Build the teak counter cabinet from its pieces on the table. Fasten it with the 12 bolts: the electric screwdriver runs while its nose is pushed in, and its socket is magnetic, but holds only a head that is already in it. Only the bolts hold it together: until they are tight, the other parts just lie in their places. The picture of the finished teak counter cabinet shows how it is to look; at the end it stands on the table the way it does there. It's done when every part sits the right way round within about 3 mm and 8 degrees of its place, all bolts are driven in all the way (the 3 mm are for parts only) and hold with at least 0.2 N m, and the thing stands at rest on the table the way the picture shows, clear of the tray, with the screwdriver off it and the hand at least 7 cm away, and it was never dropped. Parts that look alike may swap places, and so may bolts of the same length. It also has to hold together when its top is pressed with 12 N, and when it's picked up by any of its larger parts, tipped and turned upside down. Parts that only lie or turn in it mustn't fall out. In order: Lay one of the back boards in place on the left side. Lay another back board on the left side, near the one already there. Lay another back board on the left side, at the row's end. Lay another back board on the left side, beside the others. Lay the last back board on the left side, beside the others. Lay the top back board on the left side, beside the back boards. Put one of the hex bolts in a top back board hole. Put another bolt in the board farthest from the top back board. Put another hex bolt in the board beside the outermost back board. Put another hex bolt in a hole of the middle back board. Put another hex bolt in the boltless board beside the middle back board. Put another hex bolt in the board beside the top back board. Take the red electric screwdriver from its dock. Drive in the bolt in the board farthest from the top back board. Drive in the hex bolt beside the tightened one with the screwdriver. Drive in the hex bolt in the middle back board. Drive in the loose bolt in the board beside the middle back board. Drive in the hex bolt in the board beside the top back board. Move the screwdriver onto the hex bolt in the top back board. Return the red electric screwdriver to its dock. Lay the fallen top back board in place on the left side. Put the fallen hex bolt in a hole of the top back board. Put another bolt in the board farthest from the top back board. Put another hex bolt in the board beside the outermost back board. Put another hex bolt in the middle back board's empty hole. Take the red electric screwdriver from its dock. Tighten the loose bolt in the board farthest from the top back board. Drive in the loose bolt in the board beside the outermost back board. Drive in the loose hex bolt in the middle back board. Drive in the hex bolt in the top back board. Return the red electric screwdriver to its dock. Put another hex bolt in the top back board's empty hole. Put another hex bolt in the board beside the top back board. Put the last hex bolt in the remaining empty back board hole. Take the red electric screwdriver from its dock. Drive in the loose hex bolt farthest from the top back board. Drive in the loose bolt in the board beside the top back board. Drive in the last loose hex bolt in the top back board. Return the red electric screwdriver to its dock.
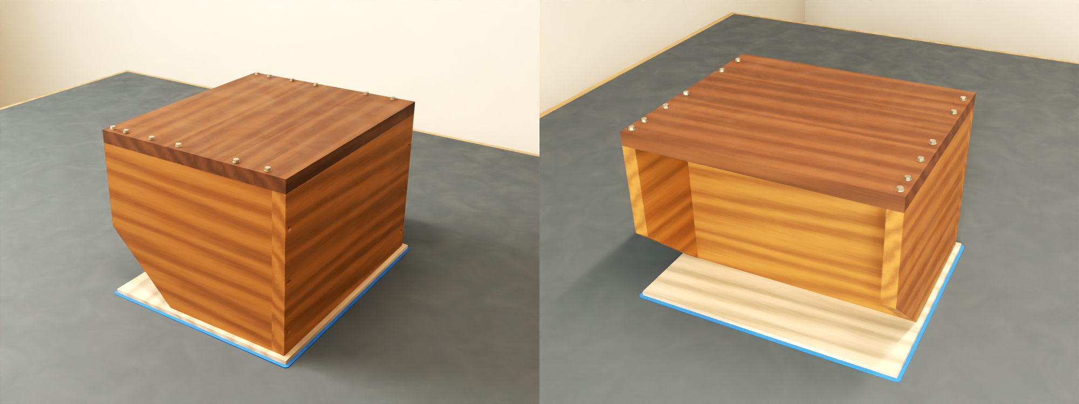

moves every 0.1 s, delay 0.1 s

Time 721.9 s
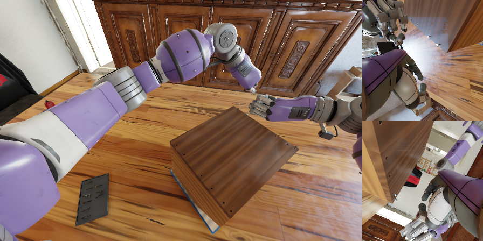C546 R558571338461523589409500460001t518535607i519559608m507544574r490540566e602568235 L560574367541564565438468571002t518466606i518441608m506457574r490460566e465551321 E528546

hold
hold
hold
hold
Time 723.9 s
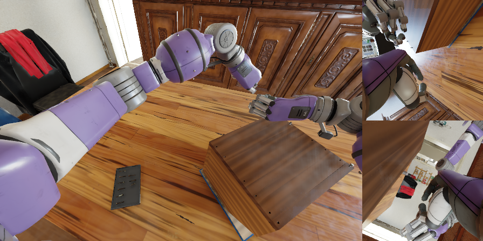C546 R558571338460523589409500459001t518535607i519559608m507544574r490540566e604568233 L560574367541564565438468571002t518466606i518441608m506457574r490460566e469551322 E528546

B473533563
B473533563
B473531561
B476528555
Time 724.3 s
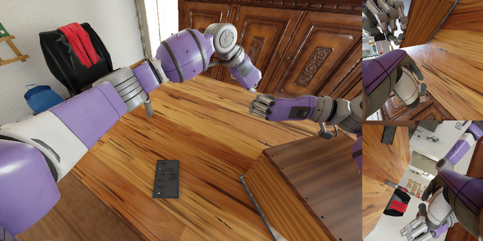C546 R558571338461523589409500459001t518535607i519559608m507544574r490540566e604568233 L560574367541564565437468571002t518466606i518441608m506457574r490460566e470551322 E528546

B479525548
B484521538
B488515529
B492510519
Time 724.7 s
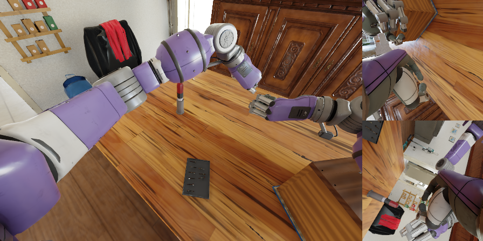C546 R558571338461523589409500460001t518535607i519559608m507544574r490540566e603568234 L560574367541564565438468571002t518466606i518441608m506457574r490460566e468551322 E528546

B497504508
hold
hold
hold
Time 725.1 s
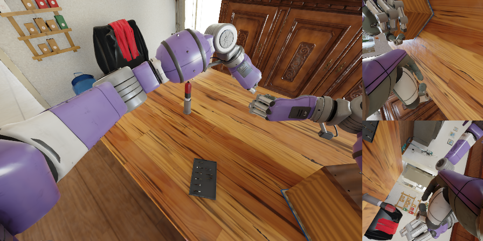C546 R558571338461523589409500460001t518535607i519559608m507544574r490540566e601568235 L560574367541564565438468571002t518466606i518441608m506457574r490460566e465551321 E528546

hold
hold
hold
hold
hold
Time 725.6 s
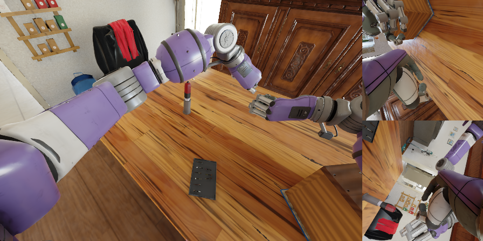C546 R558571338461523589409500460001t518535607i519559608m507544574r490540566e602568235 L560574367541564565438468571002t518466606i518441608m506457574r490460566e465551321 E528546

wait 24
R500500500499500500500
R497500499496501500500
R493501498491502500500
R488502497485504500500
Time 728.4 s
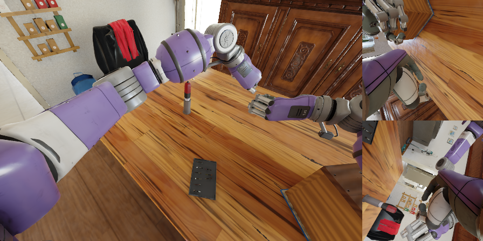C546 R557571338461527588408498460001t518535607i519559608m507544574r490540566e602568235 L560574367541564565438468571002t518466606i518441608m506457574r490460566e465551321 E528546

R484502496479506500500
R482503496476507500500
R481503496474508500500
R482504496474509499500e503476513
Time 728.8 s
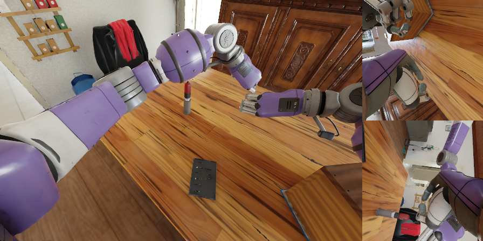C546 R551574336469554578405487472001t518535607i519559608m507544574r490540566e604562237 L560574367541564565437468571002t518466606i518441608m506457574r490460566e465551321 E528546

R483504496476509499500
R483505497477510499500
R483505497478510499500
R483506497478512498500
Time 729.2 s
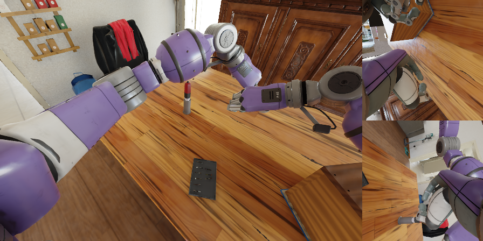C546 R543577334480579558402482491001t518535607i519559608m507544574r490540566e604553243 L560574367541564565438468571002t518466606i518441608m506457574r490460566e465551321 E528546

R484508497478513498500e493480517
R484508497479514498500
R484509497479516497500
R484510497480517496500
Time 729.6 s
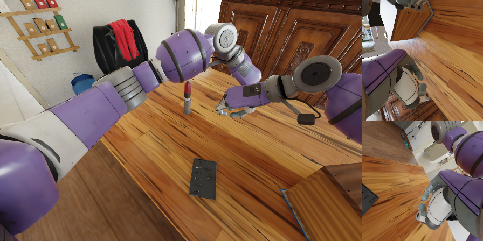C546 R537581331492594532402486516001t518535607i519559608m507544574r490540566e601545251 L560574367541564565437468571002t518466606i518441608m506457574r490460566e465551321 E528546

R485512497480517495500
R486513497482518495500
R486514497484520495500
R487514497486521495500
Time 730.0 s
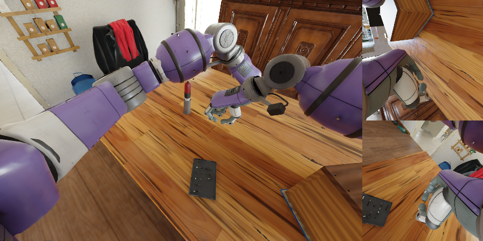C546 R531586329504600504410502544001t518535607i519559608m507544574r490540566e595539258 L560574367541564565437468571002t518466606i518441608m506457574r490460566e465551321 E528546

R488516497487522494500e485489513
R489517497490522493500
R490518496491523493500
R491521495493525494500
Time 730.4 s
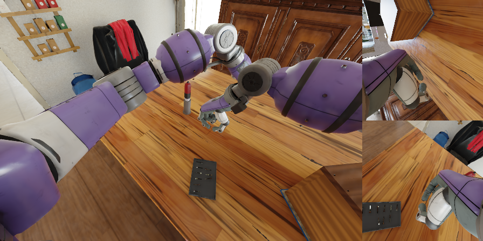C546 R526594327511598483430520569001t518535607i519559608m507544574r490540566e588535264 L560574367541564565437468571002t518466606i518441608m506457574r490460566e465551321 E528546

R492522495496526494500
R493523495500525494500
R495524495502525495500e492501505
R497525495505524497500
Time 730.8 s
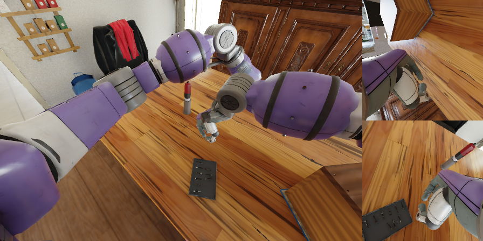C546 R523604324512596474463528588001t518535607i519559608m507544574r490540566e583535268 L560574367541564565438468571002t518466606i518441608m506457574r490460566e465551321 E528546

R499525495508523498500
R500527494510523500500
R502528494512522502500
R505530494515519505500
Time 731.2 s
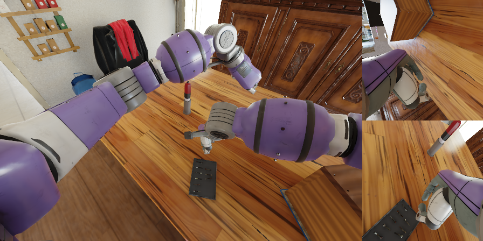C546 R522616322505598483497517598001t518535607i519559608m507544574r490540566e582540268 L560574367541564565438468571002t518466606i518441608m506457574r490460566e465551321 E528546

R507532494516518507500e511533485
R508532494517515510500
R508531494517512511500
R508525494513508510500
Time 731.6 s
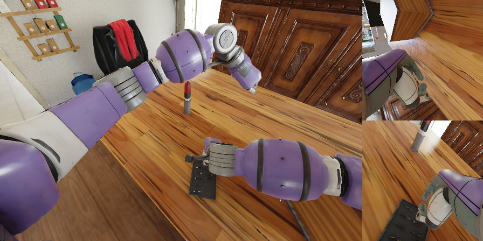C546 R525629320491599507521495598001t518535607i519559608m507544574r490540566e586554261 L560574367541564565438468571002t518466606i518441608m506457574r490460566e465551321 E528546

R506516496509505507500e507520484
R503508499
hold
R500500501501500500500
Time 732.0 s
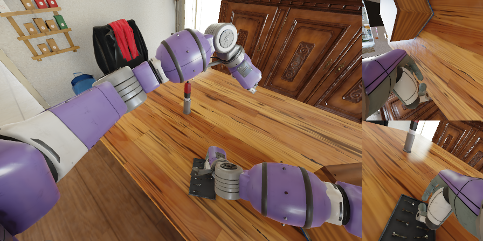C546 R526635319484597518528487595001t518535607i519559608m507544574r490540566e589564254 L560573367541564565438468571002t518466606i518441608m506457574r490460566e465551321 E528546

R500500500
hold
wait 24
R499501500
R496503502
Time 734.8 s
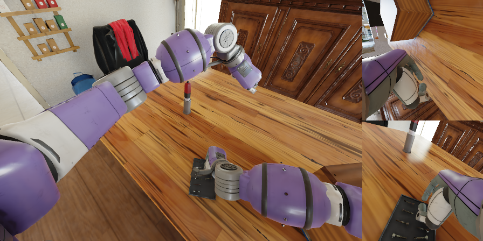C546 R526635320484597519528486595001t518535607i519559608m507544574r490540566e589564254 L560573367541564565438468571002t518466606i518441608m506457574r490460566e465551321 E528546

R492505504
R489507505
R488508504500501500500
R491508503
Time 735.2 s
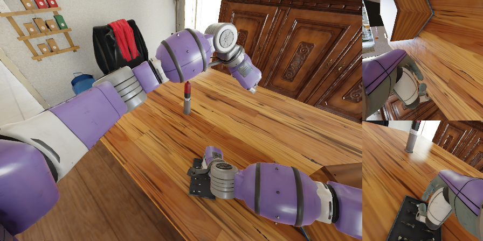C546 R523637321484597519528486595001t518535607i519559608m507544574r490540566e586566255 L560573367541564565437468571002t518466606i518441608m506457574r490460566e465551321 E528546

R495507502
R498506501
R499505500
R500505499e498500501
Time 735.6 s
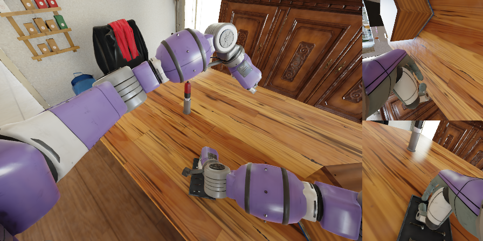C546 R521640322484597519529486595000t518536606i519559608m507544574r490540566e583569256 L560573367541564565438468571002t518466606i518441608m506457574r490460566e465551321 E528546

R500506499t499498501
Rt499497502
Rt499496502
R501505500500500500500t499495503
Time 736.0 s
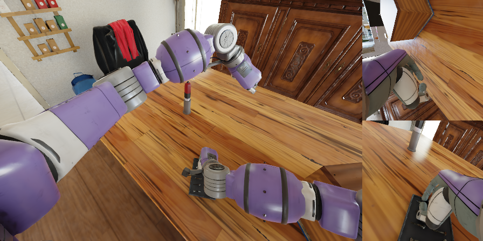C546 R520640322484597519528486595000t518538604i519559608m507544574r490540566e583569257 L560574367541564565437468571002t518466606i518441608m506457574r490460566e465551322 E528546

hold
Rt499494504
hold
Rt499498503i500497500
Rt500502502i500495500
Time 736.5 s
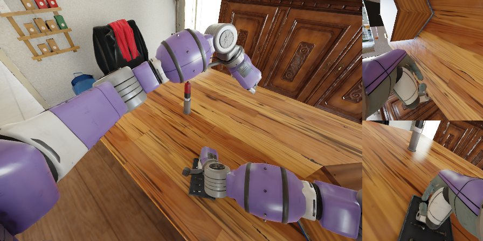C546 R520640322483597519528486595000t518536605i519559608m507544574r490540566e583568257 L560574367541564565438468571002t518466606i518441608m506457574r490460566e465551322 E528546

Ri501495500
Rt500502501i501495499
hold
Rt500497501i500499499
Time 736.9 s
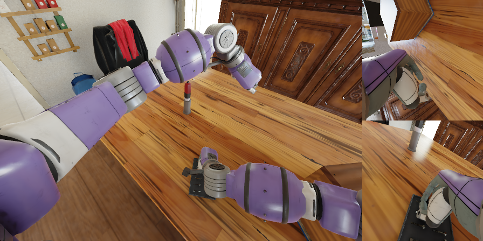C546 R520640322483597519528487595000t518540605i519554608m507544574r490540566e583568257 L560574367541564565438468571002t518466606i518441608m506457574r490460566e465551322 E528546

Rt500499500i500497498m500500498r500500498
Rm500500497r500500497
Rm500500497
Rm500500497r500500497
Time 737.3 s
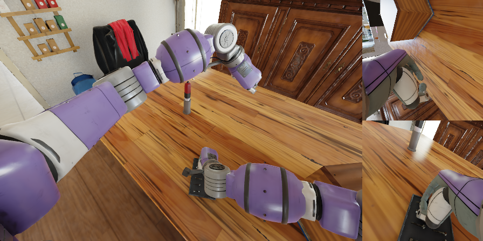C546 R520641322483597519528487595000t518540604i519553608m507544572r490541564e583569257 L560574367541564565438468571002t518466606i518441608m506457574r490460566e465551322 E528546

Rm500500497r500500497
Rt499499502m500500497
Rr500501498
hold
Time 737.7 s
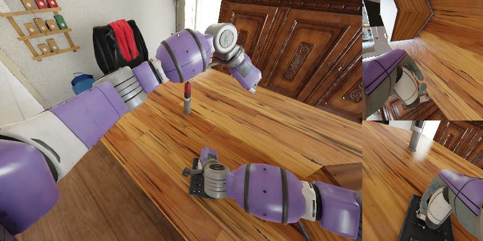C546 R520641322483597519528486595000t518540603i519553608m507544568r490541561e583569257 L560574367541564565438468571002t518466606i518441608m506457574r490460566e465551322 E528546

Ri501497498
R501502499
R501500499i501498499r500500501
R501496500i500498499m500500501
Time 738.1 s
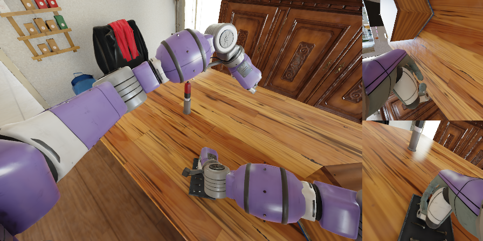C546 R520641322483597519528487595000t518540603i519553608m507544568r490542560e583569256 L560574367541564565438468571002t518466606i518441608m506457574r490460566e465551321 E528546

R500491500
R500485500r500500501
R500481500m500500501
R500482500r500499501e504488504
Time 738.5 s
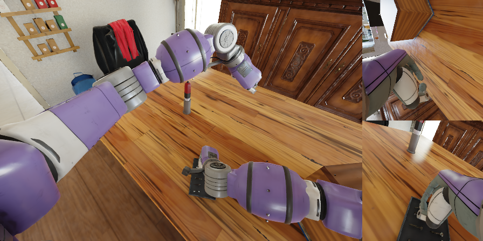C546 R520637322484597519528486595000t518539605i519552608m507544568r490542561e584567256 L560574367541564565438468571002t518466606i518441608m506457574r490460566e465551321 E528546

R500486500m500500501
R500493500
Rm500500501r500500501
R500499500
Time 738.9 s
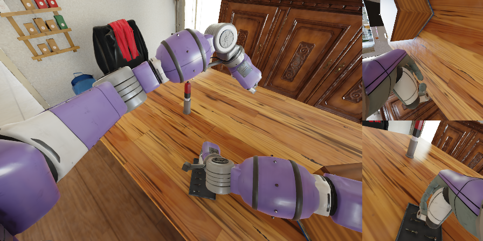C546 R520631322484597519528486595000t518539605i519552608m507544569r490541562e586563258 L560574367541564565438468571002t518466606i518441608m506457574r490460566e465551321 E528546

hold
hold
hold
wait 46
R501501500499497500500t500499501i500501500m499500502r500500501
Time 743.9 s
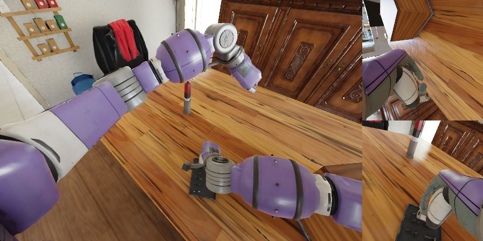C546 R520631322484597519528486595000t518539605i519552608m507543570r490541563e586563258 L560574367541564565438468571002t518466606i518441608m506457574r490460566e465551321 E528546

R503502501498493500500t500497501i499505500r500500502
R506503502496488500500t500496501i499507500m500500502r500499503
R506505502494483500500m500500502
R507506502493480500500m500500502e509477503
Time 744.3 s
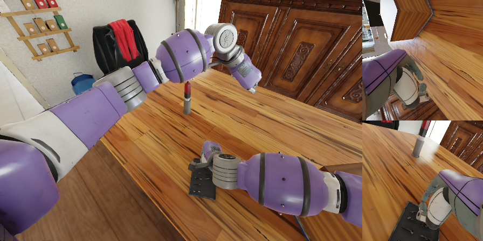C546 R522632322482598512515490598000t517536606i518557608m506543572r490540565e588561257 L560574367541564565438468571002t518466606i518441608m506457574r490460566e465551321 E528546

R507505502494480501500m500500502
R507504502494481501500
R507505502494482500500
R505503502495486500500e492474514
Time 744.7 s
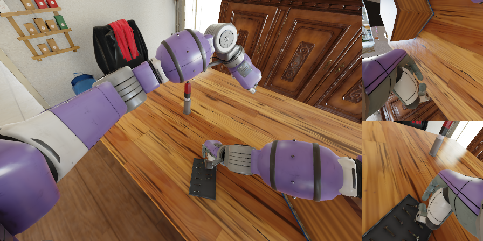C546 R525634322480598497485500599001t517535606i518559608m506543574r490540566e591551259 L560574367541564565437468571002t518466606i518441608m506457574r490460566e465551321 E528546

R503501501497491500500
R502500501
R501500500499499500500
hold
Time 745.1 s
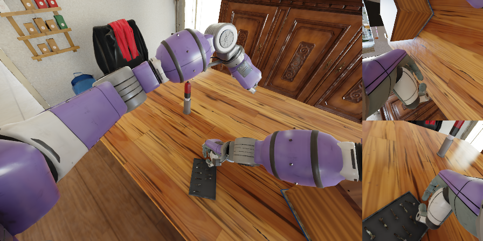C546 R526635322481598491474503597001t517535606i518559608m506543574r490540566e588544263 L560574367541564565438468571002t518466606i518441608m506457574r490460566e465551321 E528546

hold
hold
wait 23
R498502500500499500500
R495504499
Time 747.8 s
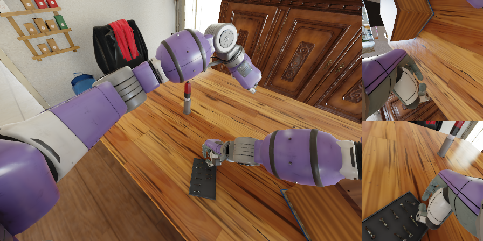C546 R526635322481598491474504596001t517535606i518559608m506543574r490540566e588543263 L560574367541564565438468571002t518466606i518441608m506457574r490460566e465551321 E528546

R491507497500498500500
R488509497500496500500
R488509497500496500500e495512501
R493507498
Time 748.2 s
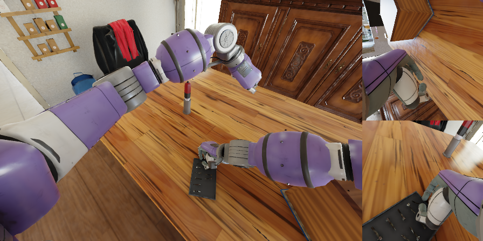C546 R522638321481598490470504595001t517535606i518559608m506543574r490540566e586545264 L560574367541564565437468571002t518466606i518441608m506457574r490460566e465551321 E528546

R498507499
R499506500e501511496
R499505499
R500505499e502509496
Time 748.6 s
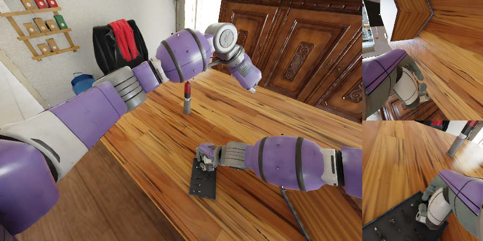C546 R521640321481598490469504595001t517535606i518558607m506543574r490540566e585550264 L560573367541564565438468571002t518466606i518441608m506457574r490460566e465551321 E528546

R500505499500499500500
Ri499502502
R500504498499500500500i499502503
hold
Ri499503504
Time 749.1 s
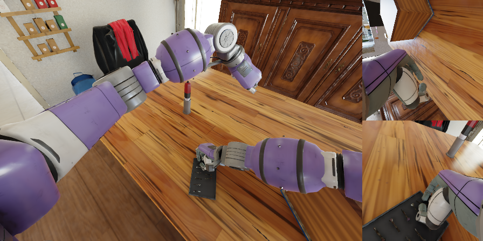C546 R520640321481598491469503595001t517535606i519558606m506543574r490540566e586552263 L560573367541564565438468571002t518466606i518441608m506457574r490460566e465551322 E528546

hold
Rt500505500i500498502
Ri500497501
Ri500496501
Rt500503500i500496501
Rt500503500i500497501
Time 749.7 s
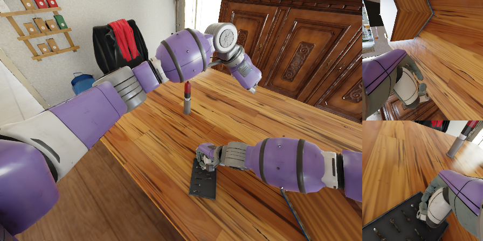C546 R520640321480598491469503595000t517539606i519554607m506543574r490540566e586552263 L560573367541564565437468571002t518466606i518441608m506457574r490460566e465551321 E528546

Rt500504500
Rt500501498i500499499
Rt500501498i500498499m500500497r500501498
Rt501502498i501497499r500500497
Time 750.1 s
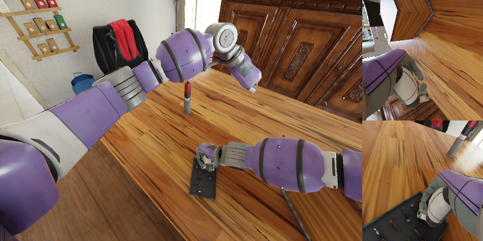C546 R520640321480598491468503595000t517540607i519553608m506543574r490540566e586552263 L560573367541564565438468571002t518466606i518441608m506457574r490460566e465551322 E528546

Rm500500497r500500497
Rm500500497r500500497
Rt500503499m500500497
Rm500500497r500501498
